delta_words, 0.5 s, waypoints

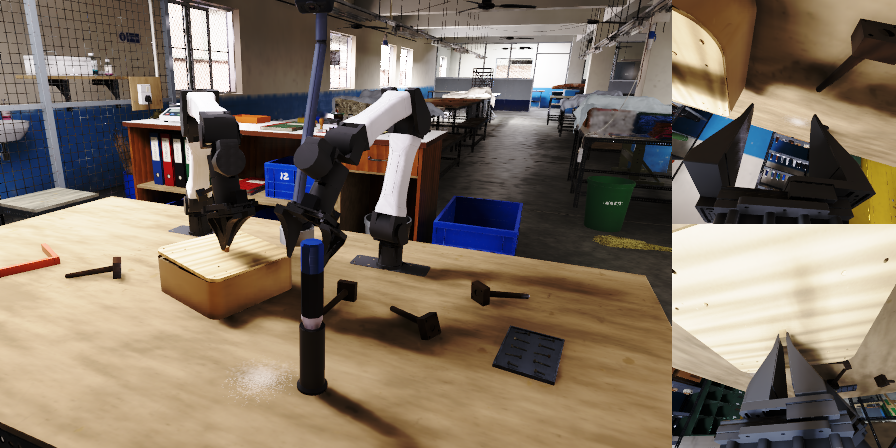R -240 355 964, 16 97 -20, 67 4 74, 7. L -55 355 886, -37 83 -41, 87 16 -47, 75. Camera 1220, 0 30 95, 100 -2 0

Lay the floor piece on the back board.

R left 1 down 3 tipright 1 close 7 L up 1 near 1 tipaway 0
